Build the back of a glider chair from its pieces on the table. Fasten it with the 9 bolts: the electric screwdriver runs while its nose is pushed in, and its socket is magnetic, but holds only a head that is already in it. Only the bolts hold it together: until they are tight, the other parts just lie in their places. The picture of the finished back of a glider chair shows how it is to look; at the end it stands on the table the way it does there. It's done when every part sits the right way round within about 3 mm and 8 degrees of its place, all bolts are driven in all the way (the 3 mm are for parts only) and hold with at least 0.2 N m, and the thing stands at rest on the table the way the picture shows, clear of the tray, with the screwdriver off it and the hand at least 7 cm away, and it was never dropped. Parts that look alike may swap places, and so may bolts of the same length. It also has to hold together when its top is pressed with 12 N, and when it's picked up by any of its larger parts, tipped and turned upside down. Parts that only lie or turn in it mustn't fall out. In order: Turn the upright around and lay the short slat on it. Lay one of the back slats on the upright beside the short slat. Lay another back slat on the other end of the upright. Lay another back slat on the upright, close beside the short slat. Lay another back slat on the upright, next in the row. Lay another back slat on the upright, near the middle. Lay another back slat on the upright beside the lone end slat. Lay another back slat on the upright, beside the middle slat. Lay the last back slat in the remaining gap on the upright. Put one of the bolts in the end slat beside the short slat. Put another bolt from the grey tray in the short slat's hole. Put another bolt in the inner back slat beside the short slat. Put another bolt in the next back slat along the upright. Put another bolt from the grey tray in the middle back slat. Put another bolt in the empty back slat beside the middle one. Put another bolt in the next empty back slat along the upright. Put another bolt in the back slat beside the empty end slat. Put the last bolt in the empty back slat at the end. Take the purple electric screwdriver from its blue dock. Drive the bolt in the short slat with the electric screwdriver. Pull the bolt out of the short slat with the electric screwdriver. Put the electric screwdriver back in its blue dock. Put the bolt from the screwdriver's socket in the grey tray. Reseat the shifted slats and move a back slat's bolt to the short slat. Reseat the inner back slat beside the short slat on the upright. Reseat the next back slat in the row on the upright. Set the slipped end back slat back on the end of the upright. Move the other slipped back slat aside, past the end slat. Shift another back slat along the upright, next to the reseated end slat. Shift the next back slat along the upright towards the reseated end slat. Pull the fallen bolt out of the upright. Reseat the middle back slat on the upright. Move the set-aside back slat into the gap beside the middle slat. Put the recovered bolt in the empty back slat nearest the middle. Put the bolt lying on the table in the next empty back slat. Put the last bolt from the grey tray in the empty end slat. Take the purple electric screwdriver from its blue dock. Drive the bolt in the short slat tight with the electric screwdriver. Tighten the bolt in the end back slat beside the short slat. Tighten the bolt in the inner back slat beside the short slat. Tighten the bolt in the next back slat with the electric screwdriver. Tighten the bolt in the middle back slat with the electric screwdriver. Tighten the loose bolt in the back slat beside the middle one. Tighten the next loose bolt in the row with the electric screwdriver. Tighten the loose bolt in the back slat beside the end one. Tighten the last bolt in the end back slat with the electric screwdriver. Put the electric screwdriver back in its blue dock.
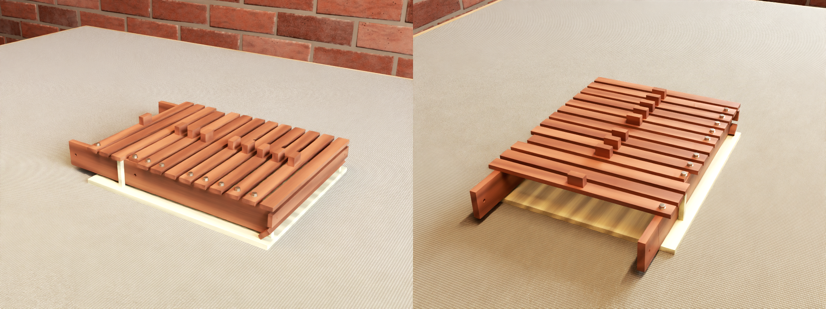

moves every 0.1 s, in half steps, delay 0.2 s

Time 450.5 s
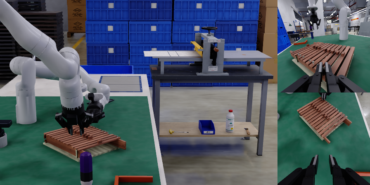C514 R443626611498585552600501502028e388510543 L441651714487516402401509514006e407623853

hold
hold
hold
L500502500500500500504
hold
hold
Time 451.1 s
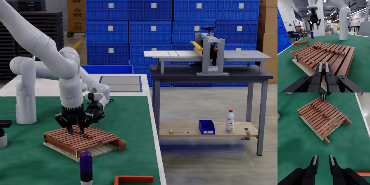C514 R443626611498585552600501502028e388510543 L441651714487516402401509514006e407623853

L498502500
L499494508502500500510
L503478522
L508466545510498503500
L516464570523496507500
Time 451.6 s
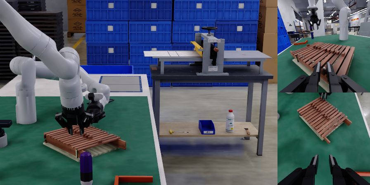C514 R443626611498585552600501502028e388510543 L441651714487516402401509514022e406623853

L525466589536494509500
L528472599542492512500
L527478607542488512500e467354509
L521482610540488513500e456386504
L517488609540488511500
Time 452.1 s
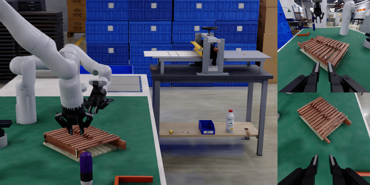C514 R443626611498585552600501502028e388510542 L445643731490535407401501512020e402591860

L519492606538488511500
L517498607536486509500e471406482
L513504609536486509500
L509508612534484509500
L507508612531484508500
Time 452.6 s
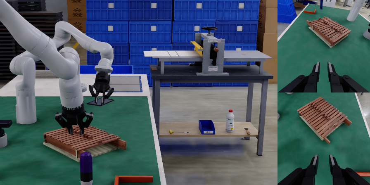C514 R443626611498585552600501502028e388510543 L451639763495567426401488496020e391561858

L504514615531484508500e475446479
L504516613531484508500
L499520611531484508500
L497522611531482506500e485462482
L493524610531482504500
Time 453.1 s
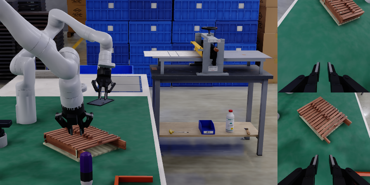C514 R443626611498585552600501502028e388510543 L453641793499586448404485477020e384545852

L491522610531482504500
L491520608531482504500e494472483
L489520611531480504500
L487522607529480504500
L486522601529482502500
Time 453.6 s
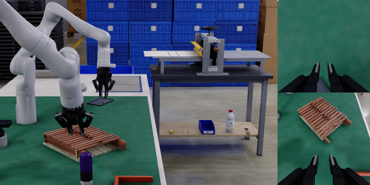C514 R443626611498585552600501502028e388510543 L451647822502596474410490457020e381536848

L484524585525484503500
L486522571520486501500
L491520550516490500500
L494518527510494501500
L497516508
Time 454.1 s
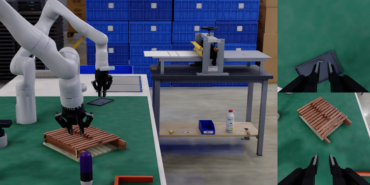C514 R443626611498585552600501502028e388510543 L447652846501600495418498442020e381532845

L498512500502500500500
L498508500
L500502500
hold
hold
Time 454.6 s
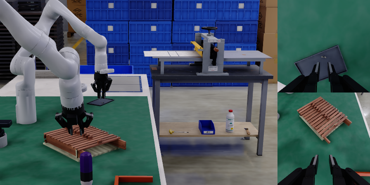C514 R443626611498585552600501502028e388510543 L446656851501600501421501439020e382532844

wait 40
L500502498
L503510495
L507518491
L507522491
L503520494
L502516498
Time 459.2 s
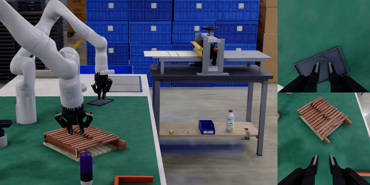C514 R443626611498585552600501502028e388510543 L446658851501600501421502439020e383533845

L502512500500502500500
L500508502
hold
hold
L500502500500500500490
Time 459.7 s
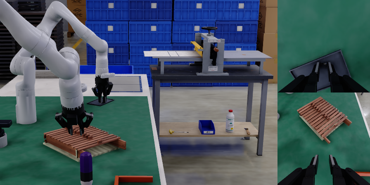C514 R443626611498585552600501502028e388510543 L447662850501600501420501440020e385535846

L500502500500500500490
L500502500500500500490
hold
L498502500500500500493
L498502500500500500493
L498502500500500500493
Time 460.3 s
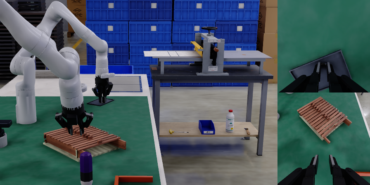C514 R443626611498585552600501502028e388510543 L447662850501600501420502440015e385535845

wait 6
L500500500
L500490500
L498482500
L496486503
L494500503
